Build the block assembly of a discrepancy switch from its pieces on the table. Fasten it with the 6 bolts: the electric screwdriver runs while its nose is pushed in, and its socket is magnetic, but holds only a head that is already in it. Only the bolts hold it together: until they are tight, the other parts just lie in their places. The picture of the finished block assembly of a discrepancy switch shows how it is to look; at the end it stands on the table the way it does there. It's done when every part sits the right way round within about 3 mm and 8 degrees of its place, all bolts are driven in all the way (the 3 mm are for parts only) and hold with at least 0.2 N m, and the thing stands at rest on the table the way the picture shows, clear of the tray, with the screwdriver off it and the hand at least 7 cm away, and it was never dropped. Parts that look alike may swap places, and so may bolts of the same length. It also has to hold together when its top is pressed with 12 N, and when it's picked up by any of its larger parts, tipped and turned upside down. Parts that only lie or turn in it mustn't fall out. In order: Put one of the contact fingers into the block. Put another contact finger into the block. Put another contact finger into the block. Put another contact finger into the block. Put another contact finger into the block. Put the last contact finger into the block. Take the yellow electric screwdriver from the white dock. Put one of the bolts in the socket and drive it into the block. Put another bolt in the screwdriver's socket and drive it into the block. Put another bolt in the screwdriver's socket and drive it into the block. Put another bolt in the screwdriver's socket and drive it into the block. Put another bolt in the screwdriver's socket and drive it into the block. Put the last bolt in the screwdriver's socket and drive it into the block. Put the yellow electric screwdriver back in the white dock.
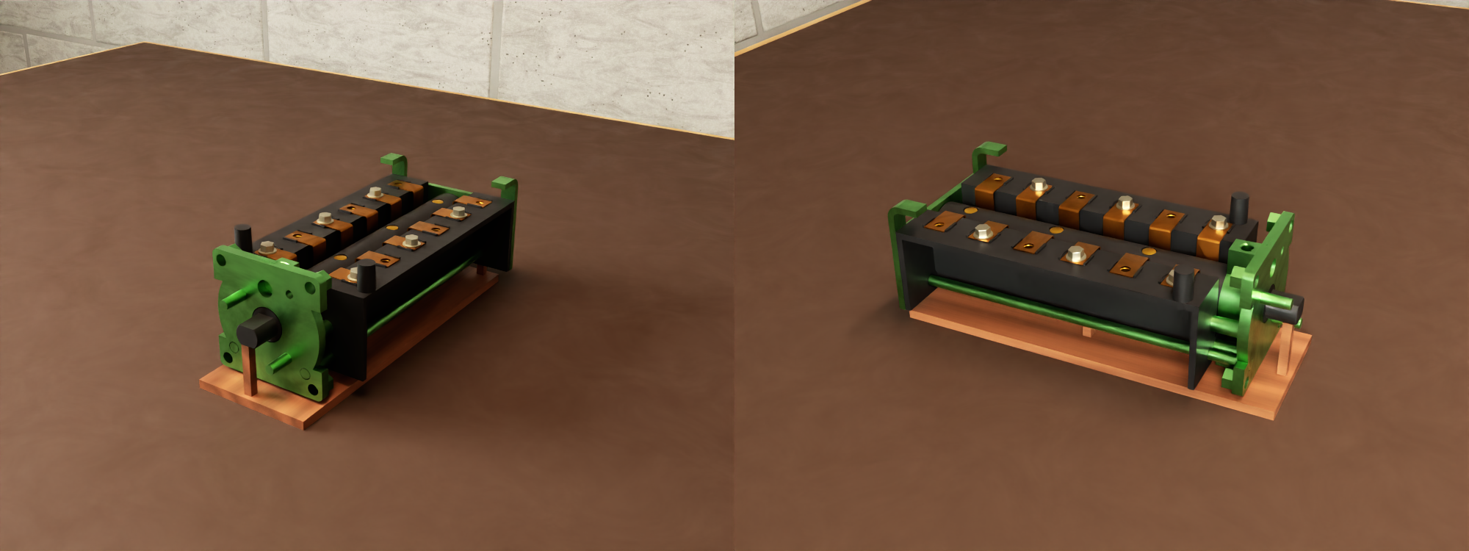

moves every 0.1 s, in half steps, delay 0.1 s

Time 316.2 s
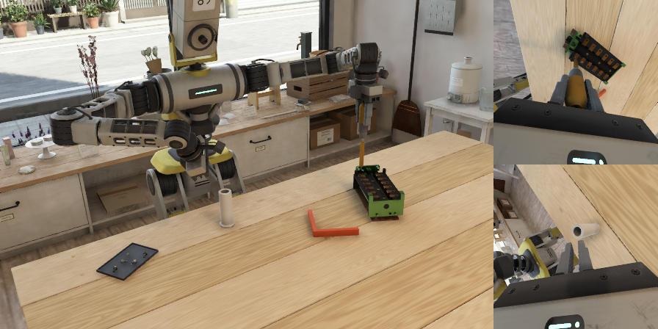C523 R468643569533580550506552415011e379594550 L585624617500600500539500408030e576589686

R397508455492536535500 L500510500
R397512459489536533500
R399516457487538532500
R403522454487540532500
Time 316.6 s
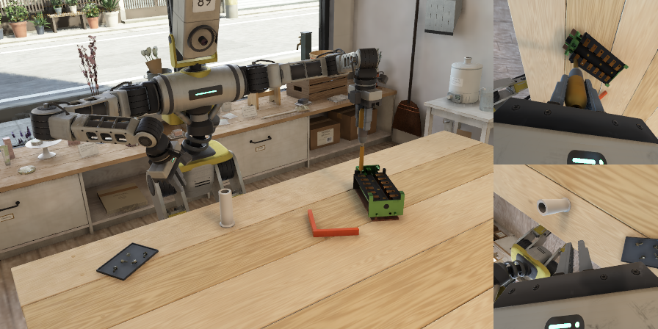C523 R443646559522591535466541415011e363593558 L585628618500600500539500408030e576591687

R405530456487540530500
R405538456485542528500
R407546456483542526500
R413558459482542524500
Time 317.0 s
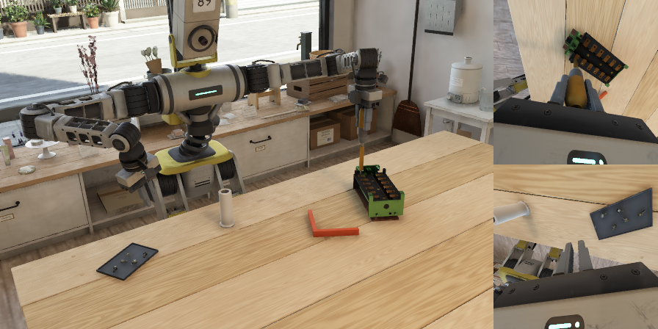C523 R422652549511597520434523428011e352595568 L585628618500600500539500408030e576591687

R424570464482542522500
R439578472484536518500
R460580484485528512500
R477572494489518507500
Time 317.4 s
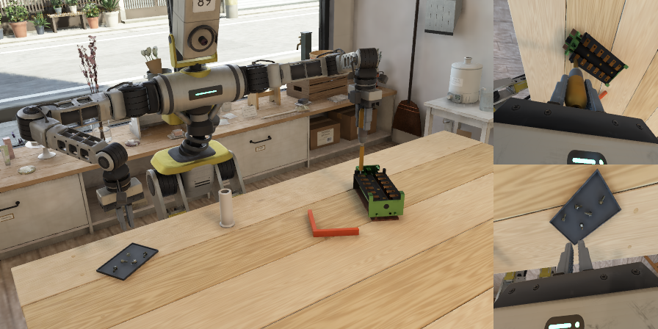C523 R407668543501600507414504449011e346597574 L585628618500600500539500408030e576591687

R488552499494508505500
R496530500
R500512500
hold
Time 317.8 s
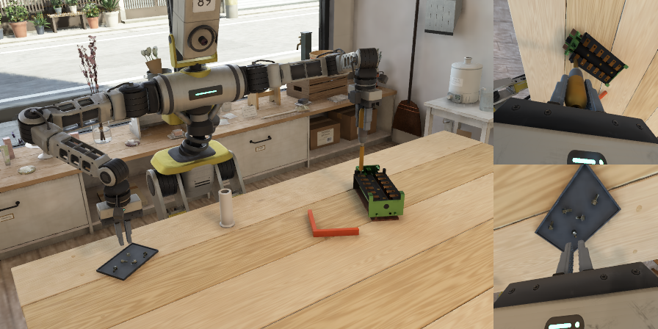C523 R405678542498600503411500454011e347599574 L585628618500600500539500408030e576591687

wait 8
L498502500
L500508500
L500510502
L500508502
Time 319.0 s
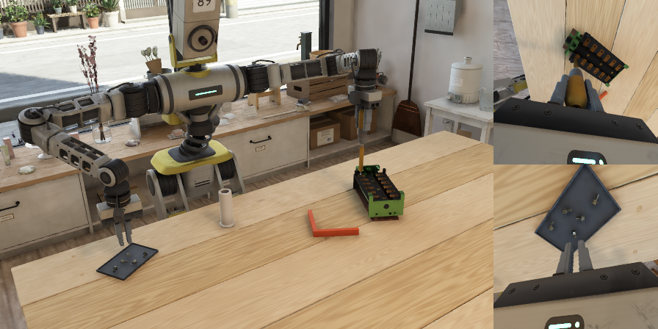C523 R405678542498600503411500454011e347599574 L585628618500600500539500408030e576591687

L498506500
L498506498
L500506498
hold
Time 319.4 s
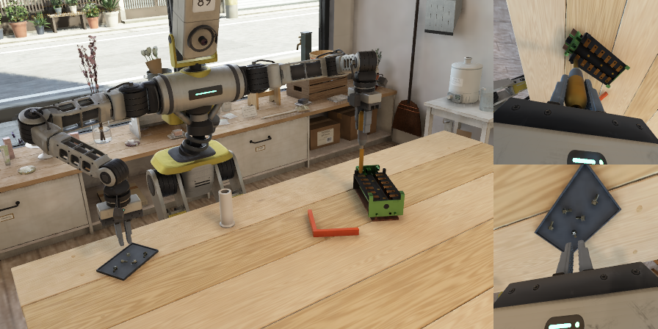C523 R405678542498600503411500454011e347599574 L585630618500600500539500408030e576592687

L500506500498500500500
hold
hold
hold
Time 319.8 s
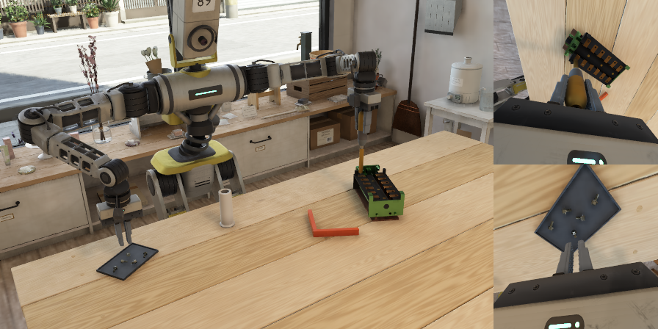C523 R405678542498600503411500454011e347599574 L585630618500600500539500408030e576592687

L500500498
L500494498
hold
L502494500
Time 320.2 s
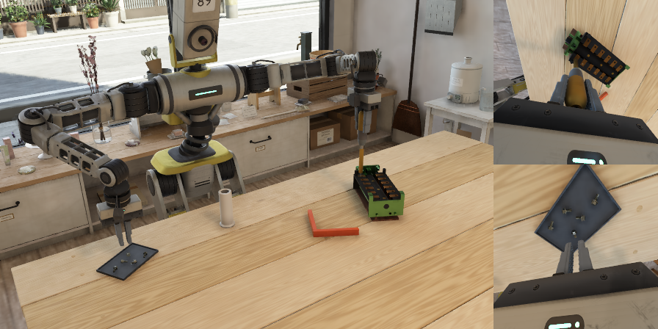C523 R405678542498600503411500454011e347599574 L585630618500600500539500408030e576592687

L502498500
L500502500
L500504500
L500504502
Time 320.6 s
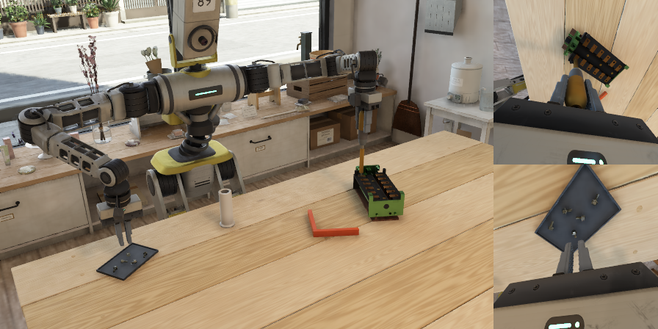C523 R405678542498600503411500454011e347599574 L585630618500600500539500408030e576592687

hold
L500504500
hold
hold
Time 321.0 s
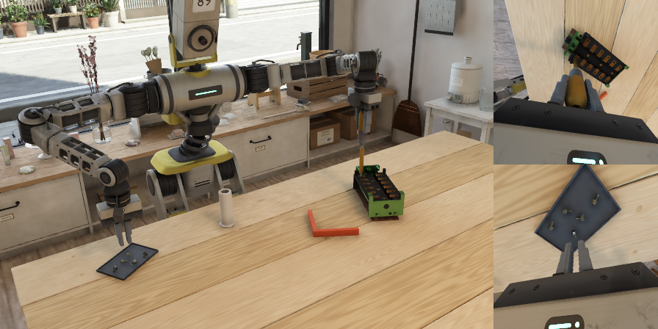C523 R405678542498600503411500454011e347599574 L585630618500600499539499408030e576592688

hold
R500500500
L500498500
L498496500
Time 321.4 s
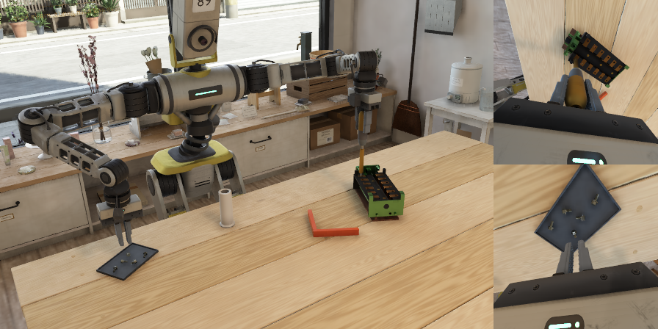C523 R405678542498600503411500454011e347599574 L585630618500600499539499408030e576592687

hold
hold
L500500500
L500504500
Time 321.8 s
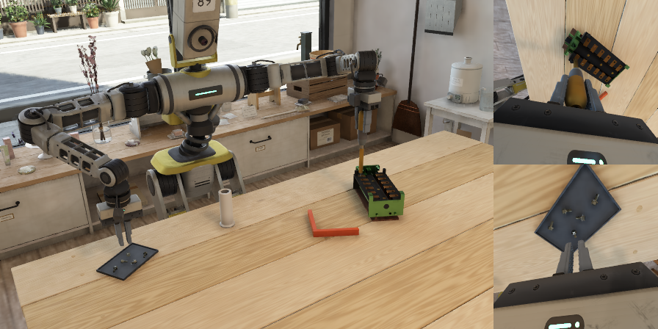C523 R405678542498600503411500454011e347599574 L585630618500600500539500408030e576592687

L500506500
L502506500
hold
hold
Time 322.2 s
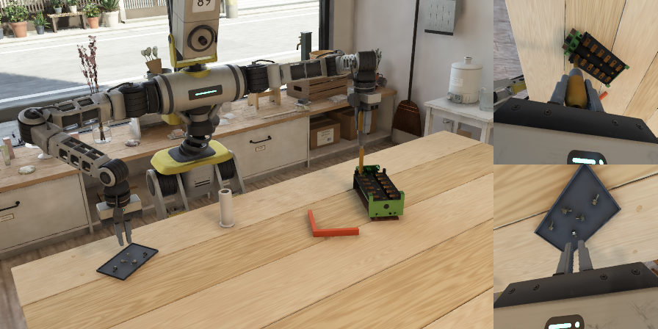C523 R405678542498600503411500454011e347599574 L585630618500600500539499408030e576592687

L500506500
hold
hold
L500502502
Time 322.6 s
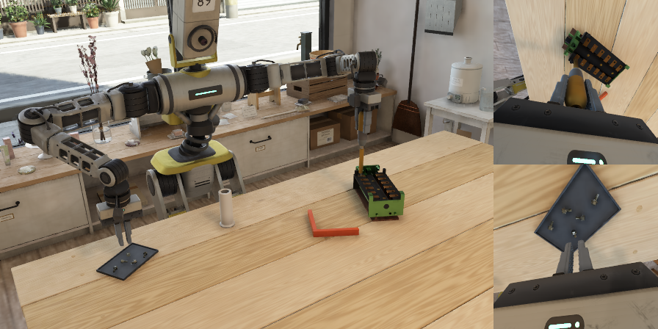C523 R405678542498600503411500454011e347599574 L585630618500600500539500408030e576592687

L500496502
L498492500
L498488500
L500486500
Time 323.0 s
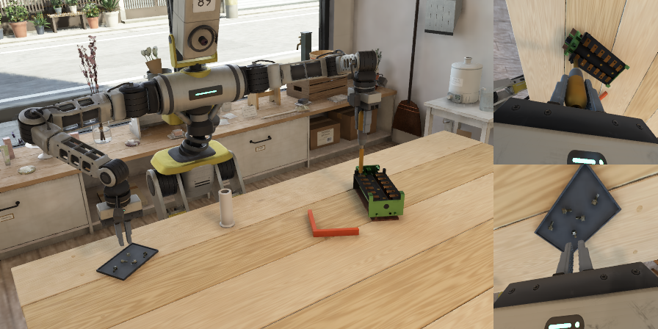C523 R405678542498600503411500454011e347599574 L585630618500600500539500408030e576592687

L500490500
L500494500
hold
hold
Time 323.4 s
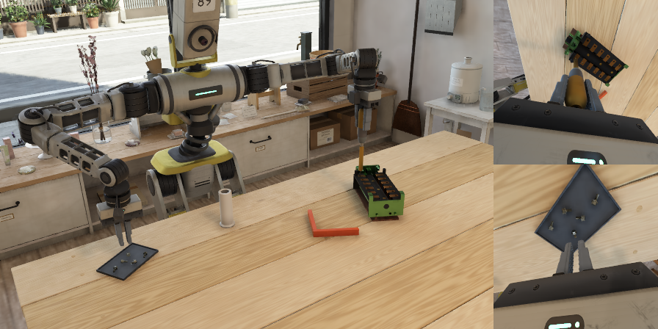C523 R405678542498600503411500454011e347599574 L585628618500600500539500408030e576592687

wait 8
L498502500
L498508498
L498510500
L500508502
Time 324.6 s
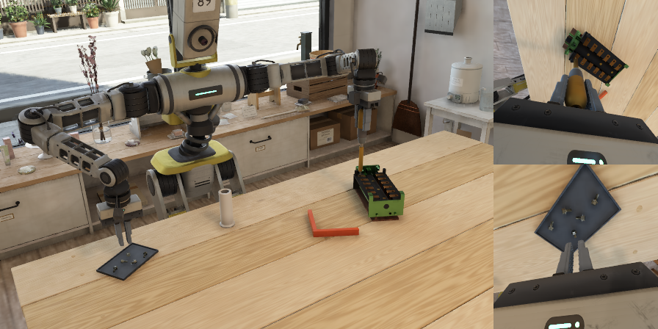C523 R405678542498600503411500454011e347599574 L585629618500600500539500408030e576592687

L502506502
L502506500
L502504498
L500502500
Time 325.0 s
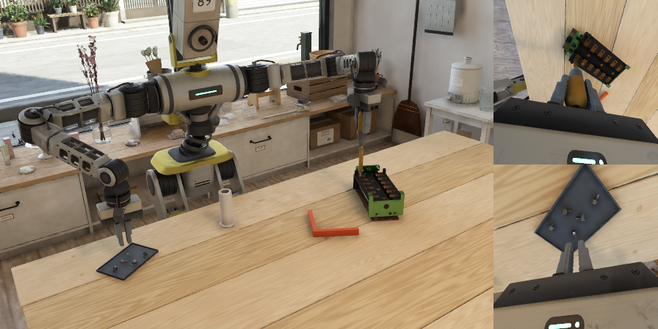C523 R405678542498600503411500454011e347599574 L585630618500600500539500408030e576592688

hold
hold
hold
hold
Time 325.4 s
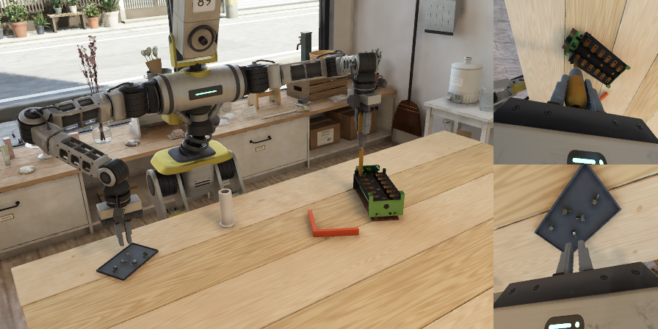C523 R405678542498600503411500454011e347599574 L585631618500600500539500408030e576592688

L500504500
L500510500
L500514502
L500514502
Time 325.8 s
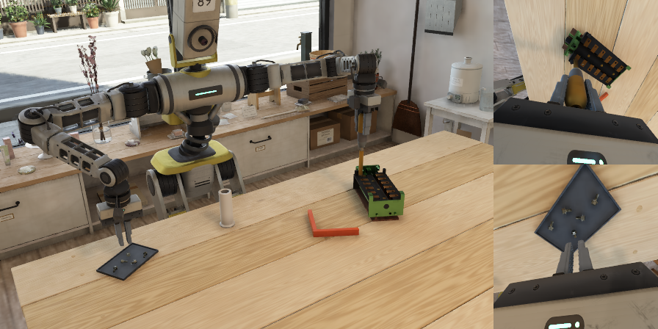C523 R405678542498600503411500454011e347599574 L585632618500600500539500408030e575593688

L500514502
L502510504
hold
hold
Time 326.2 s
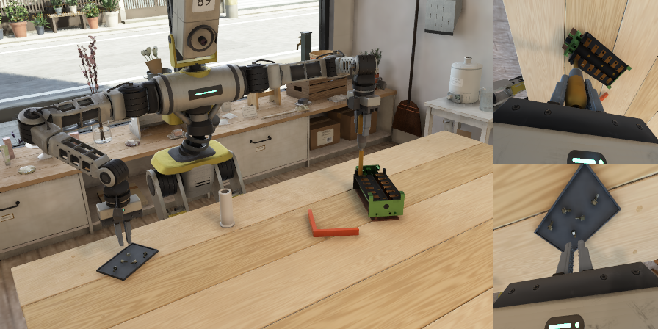C523 R405678542498600503411500454011e347599574 L585633618500600499539499408030e575593689

hold
L502508504
L500508504
hold
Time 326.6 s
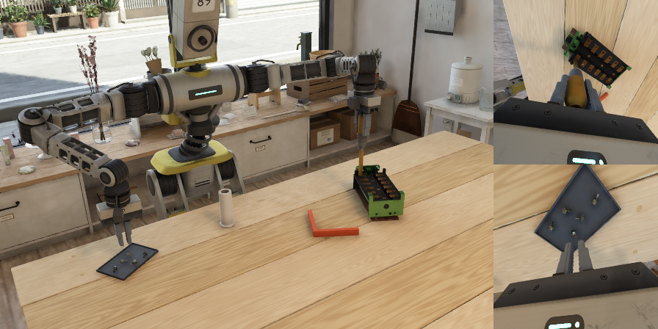C523 R405678542498600503411500454011e347599574 L585633618500600499539499408030e575593689

L500508502
hold
hold
L500510502
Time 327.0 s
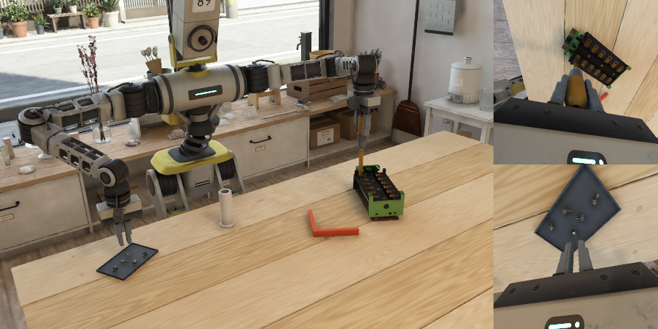C523 R405678542498600503411500454011e347599574 L585633618500600499539499408030e575593689

hold
hold
hold
hold
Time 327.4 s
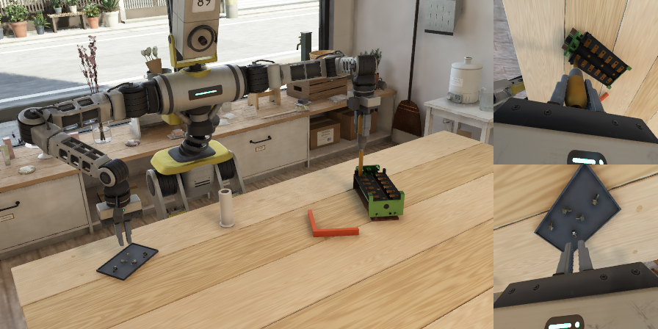C523 R405678542498600503411500454011e347599574 L585633618500600499539499408030e575593689

hold
hold
hold
hold
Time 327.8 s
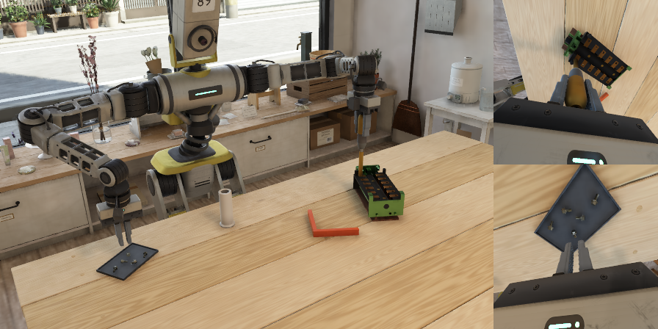C523 R405678542498600503411500454011e347599574 L585633618500600499539499408030e575593689

L502510502
hold
hold
hold
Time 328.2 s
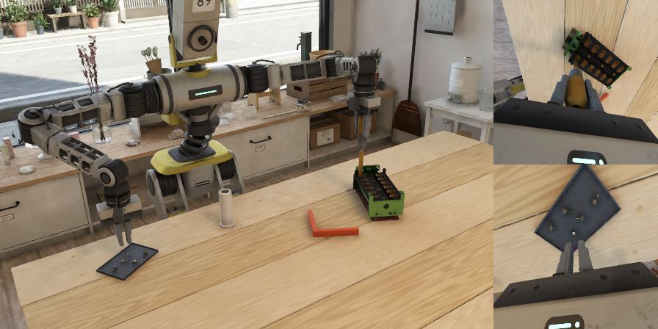C523 R405678542498600503411500454011e347599574 L585633618500600499539499408030e575593689

hold
L500510502
hold
L500508504
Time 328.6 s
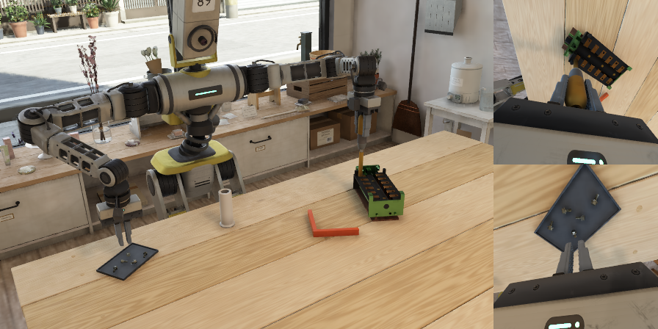C523 R405678542498600503411500454011e347599574 L585633618500600499539499408029e575593689

hold
hold
hold
hold
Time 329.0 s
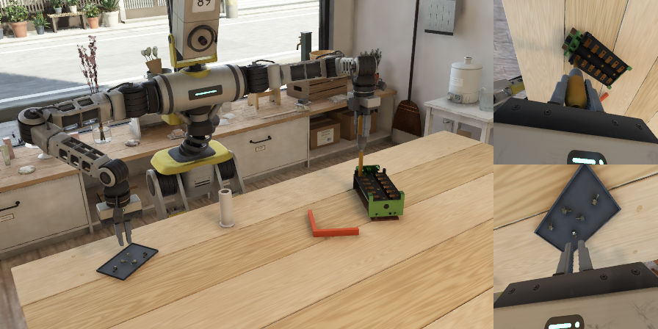C523 R405678542498600503411500454011e347599574 L585633618500600499539499408029e575593689

hold
hold
hold
hold
